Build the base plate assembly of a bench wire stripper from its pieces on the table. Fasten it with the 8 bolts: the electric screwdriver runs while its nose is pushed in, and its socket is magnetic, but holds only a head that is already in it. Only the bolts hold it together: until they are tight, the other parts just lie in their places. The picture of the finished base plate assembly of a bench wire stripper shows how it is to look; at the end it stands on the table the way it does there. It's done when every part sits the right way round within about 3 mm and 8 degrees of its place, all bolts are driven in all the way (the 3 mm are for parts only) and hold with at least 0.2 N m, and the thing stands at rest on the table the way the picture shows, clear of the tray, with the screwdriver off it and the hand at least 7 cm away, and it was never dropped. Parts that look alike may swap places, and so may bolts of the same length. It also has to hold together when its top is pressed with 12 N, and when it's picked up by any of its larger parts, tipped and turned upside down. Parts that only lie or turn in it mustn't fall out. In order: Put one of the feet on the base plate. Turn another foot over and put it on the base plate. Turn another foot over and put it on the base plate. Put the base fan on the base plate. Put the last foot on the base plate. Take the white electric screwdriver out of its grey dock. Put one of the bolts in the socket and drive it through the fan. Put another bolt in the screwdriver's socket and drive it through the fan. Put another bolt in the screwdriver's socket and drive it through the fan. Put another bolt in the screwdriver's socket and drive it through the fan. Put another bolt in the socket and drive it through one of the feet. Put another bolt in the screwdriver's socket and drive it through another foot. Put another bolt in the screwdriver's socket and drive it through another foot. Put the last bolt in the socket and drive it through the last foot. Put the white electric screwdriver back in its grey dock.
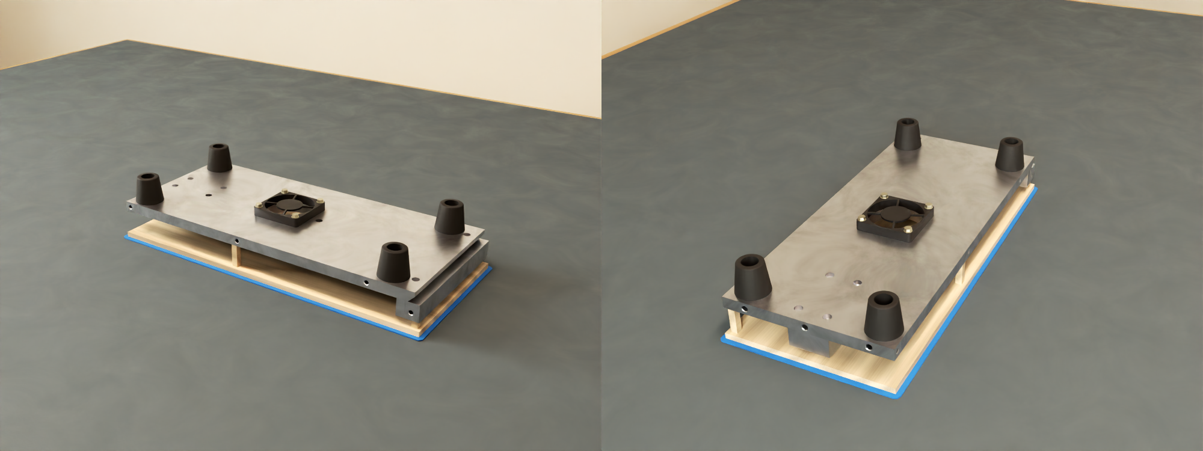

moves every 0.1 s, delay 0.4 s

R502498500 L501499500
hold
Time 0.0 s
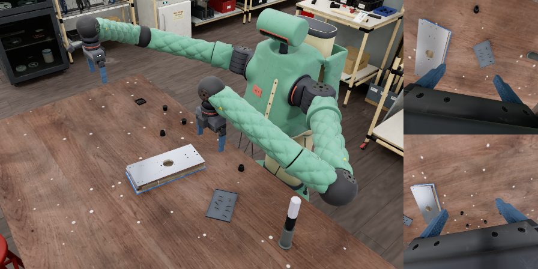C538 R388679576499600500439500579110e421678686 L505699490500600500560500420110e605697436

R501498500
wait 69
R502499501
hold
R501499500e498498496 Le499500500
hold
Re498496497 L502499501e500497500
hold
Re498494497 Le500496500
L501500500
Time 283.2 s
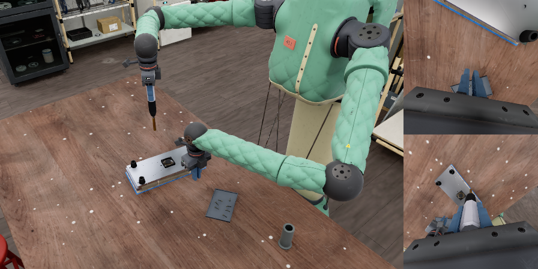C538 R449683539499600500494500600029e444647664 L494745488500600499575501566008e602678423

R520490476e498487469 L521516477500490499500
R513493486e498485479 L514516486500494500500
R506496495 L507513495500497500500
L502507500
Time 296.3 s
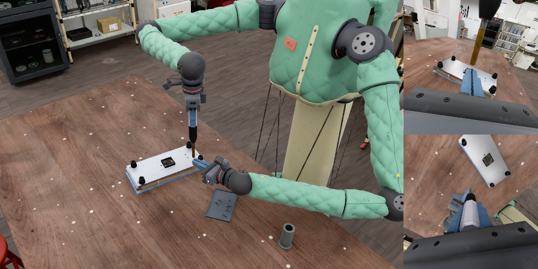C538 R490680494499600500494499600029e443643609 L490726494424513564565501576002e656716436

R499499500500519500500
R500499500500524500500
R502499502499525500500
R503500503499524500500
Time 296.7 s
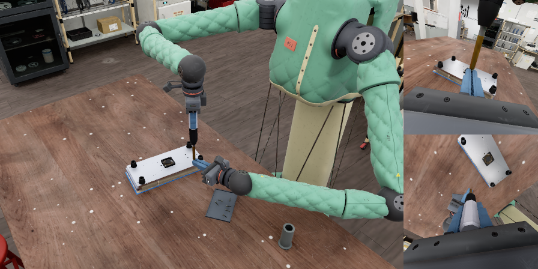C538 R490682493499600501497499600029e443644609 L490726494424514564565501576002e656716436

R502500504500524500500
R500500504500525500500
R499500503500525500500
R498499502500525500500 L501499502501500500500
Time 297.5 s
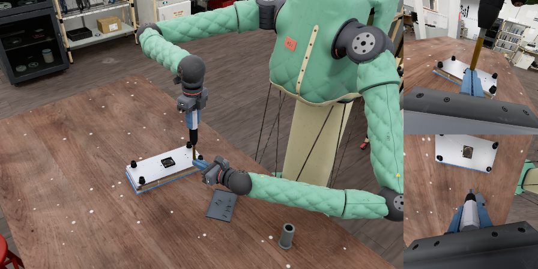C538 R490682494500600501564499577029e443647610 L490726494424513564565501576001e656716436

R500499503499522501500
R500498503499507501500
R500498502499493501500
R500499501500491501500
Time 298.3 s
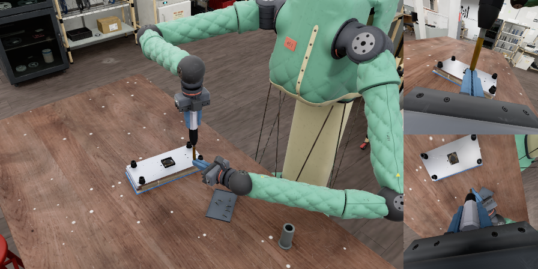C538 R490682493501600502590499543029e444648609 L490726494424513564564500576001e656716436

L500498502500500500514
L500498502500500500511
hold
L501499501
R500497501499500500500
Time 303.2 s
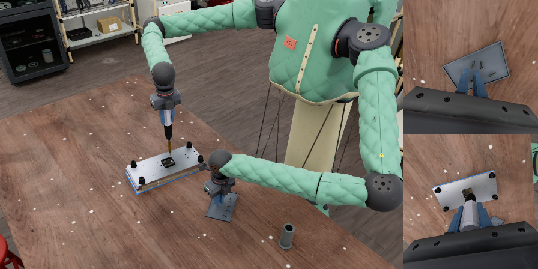C538 R463706530500600501589499546029e444656655 L514759470500600500581500559011e626680417

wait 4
R502499500
R502501500
R502503500
R501503500
R502502500
R502501501
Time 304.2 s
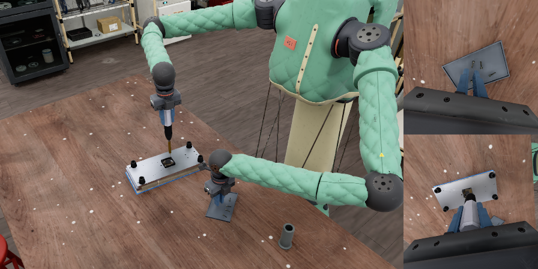C538 R463706530500600501589499546029e444656655 L514759470500600500581500559011e626680417

hold
R501500501
hold
hold
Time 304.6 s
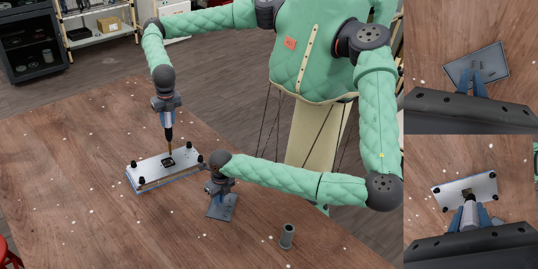C538 R463708530500600501589499546029e444657655 L514759470500600500581500559011e626680417

hold
hold
hold
R501499500
R501498501
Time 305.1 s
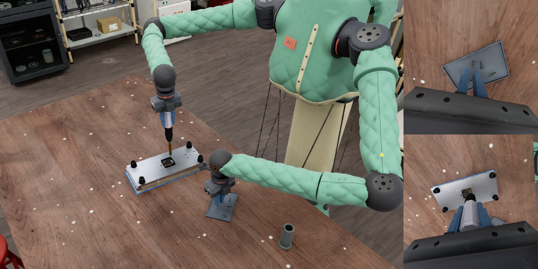C538 R463708530500600501589500546029e444657655 L514759470500600500581500559011e626680417

R500497501
R500495500
R501493500
R501493500
hold
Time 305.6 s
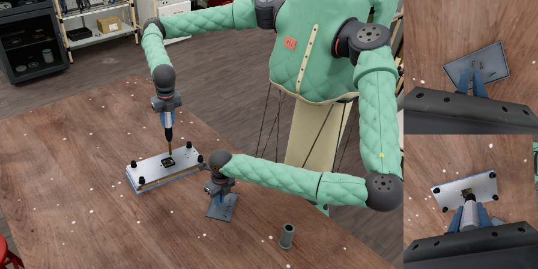C538 R463708530500600501589499546029e444657655 L514759470500600500581500559011e626680417

hold
hold
hold
hold
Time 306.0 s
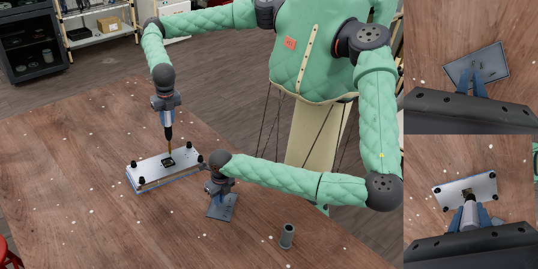C538 R463707530500600501589499546029e444656655 L514759470500600500581500559011e626680417

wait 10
R502499500
R502501500
R502502500
R501501501
hold
hold
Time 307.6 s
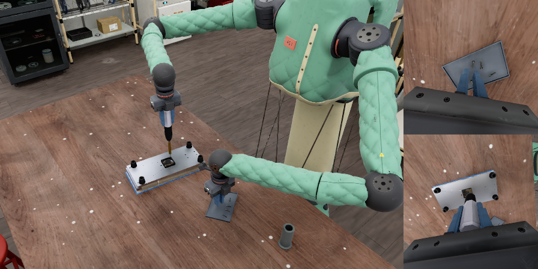C538 R463707530500600501589499546029e444656655 L514759470500600500581500559011e626680417

hold
hold
hold
hold
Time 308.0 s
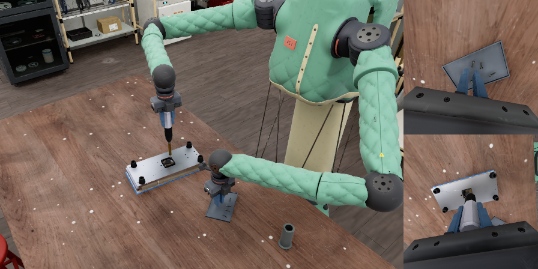C538 R463708530500600501589499546029e444657655 L514759470500600500581500559011e626680417

hold
hold
hold
hold
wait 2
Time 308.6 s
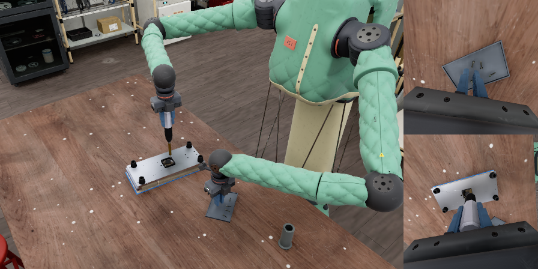C538 R463708530500600501589499546029e444657655 L514759470500600500581500559011e626680417

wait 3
R501499500
R501501500
R501502500
R501502500
R501503500
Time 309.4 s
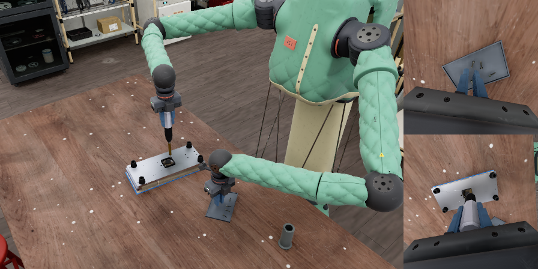C538 R463708530500600501589499546029e444657655 L514759470500600500581500559011e626680417

R502503501
R502503501
hold
R501502500
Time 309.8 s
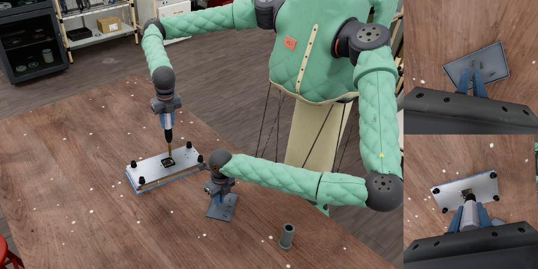C538 R463710530500600501589499546029e444658655 L514759470500600500581500559011e626680417

hold
R501502501
R501502501
R501502501
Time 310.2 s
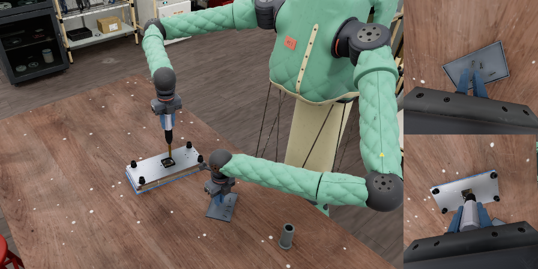C538 R463711530500600501589500546029e444658655 L514759470500600500581500559011e626680417

hold
hold
hold
hold
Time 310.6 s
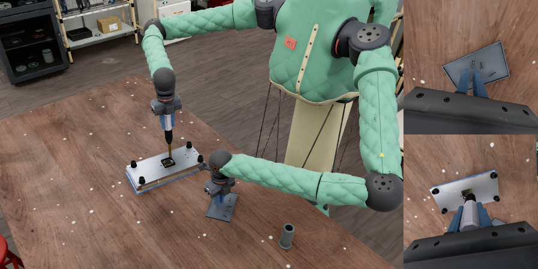C538 R463711530500600501589499546029e444658655 L514759470500600500581500559011e626680417

hold
hold
R502502501e505521496
hold
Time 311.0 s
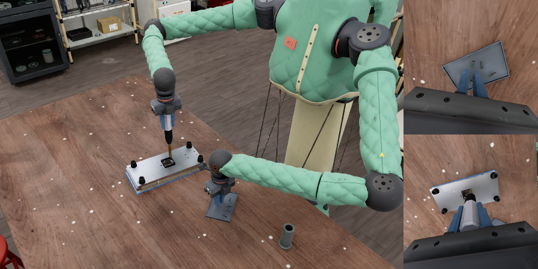C538 R463711530500600501589499546029e444658655 L514759470500600500581500559011e626680417

R501503501
hold
hold
hold
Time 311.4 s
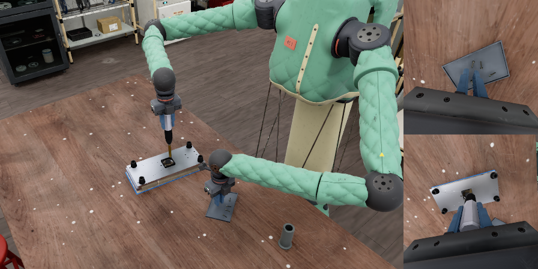C538 R463711530500600501589499546029e445661655 L514759470500600500581500559011e626680417

hold
R502502501
hold
R501502501
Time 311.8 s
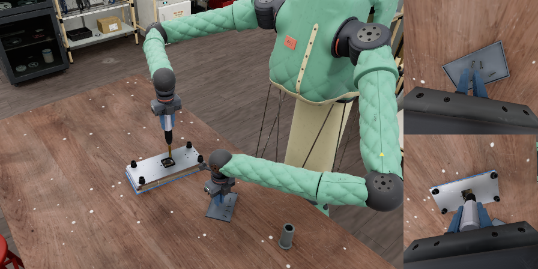C538 R463712530500600501589499546029e445663655 L514759470500600500581500559011e626680417

hold
R501502500 L500500501
L500501502499500500500
L499502504
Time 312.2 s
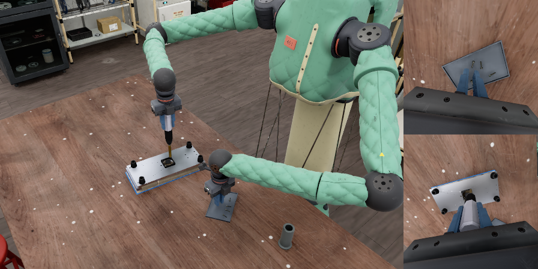C538 R463712530500600501589500546029e445663655 L514759470500600500581500559011e626680417

R501502501 L499504504
L499505504
L500506503500499500500
R502502501 L500506502
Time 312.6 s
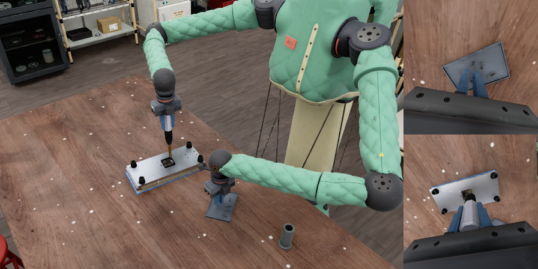C538 R463712530500600502589499546029e445663655 L514759471500600500581500559011e626681418

L501505500
L501503499
L501502499
R501502501
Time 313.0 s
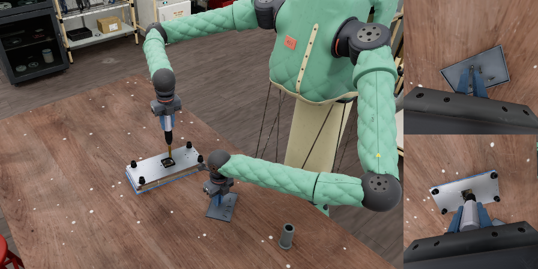C538 R463712530500600501589499546029e445663655 L513762472500600499580500559011e625682419

L500499500500500500489
hold
R501503500
hold
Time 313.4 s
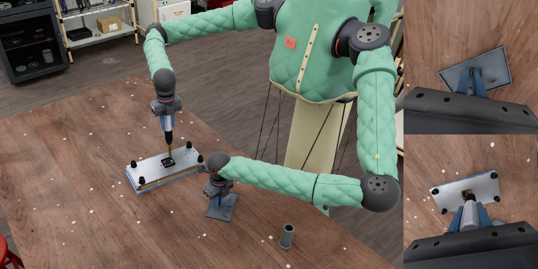C538 R463712530500600501589500546029e445663655 L513764472500600499580500560011e625683419

hold
hold
hold
hold
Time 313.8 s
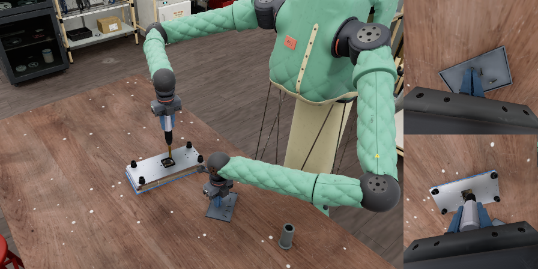C538 R463713530500600501589499546029e445663655 L513764472500600499580500560002e624683419

hold
R502502501
hold
hold
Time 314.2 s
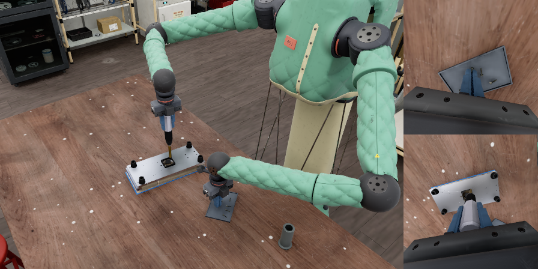C538 R463713530500600501589499546029e445663655 L513764472500600499580500560002e624683419

R501502501 L501497501
L501493502501500501500
R501502501 L499485503502500503500
L497479505504499505500
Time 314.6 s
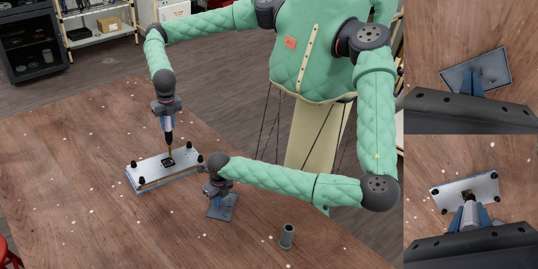C538 R463713530500600501589500546029e446663655 L513764472501600499580500560002e624683419

R502502500 L492476510510498511500
L486474515516497517500
L482474518521495523500
L479472522526495527500
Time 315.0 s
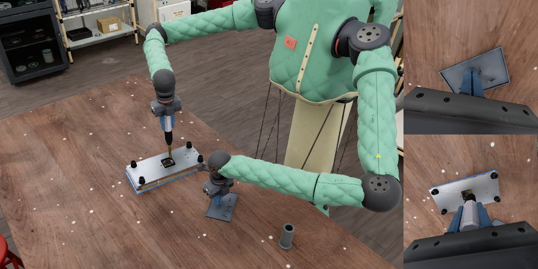C538 R463713530500600501589499546029e446663655 L513761473499600501580501560002e625682418

R501503501 L478471522529495529500e536520506
L478471522530495529500
L478471521530495529500
L479470520530496528500
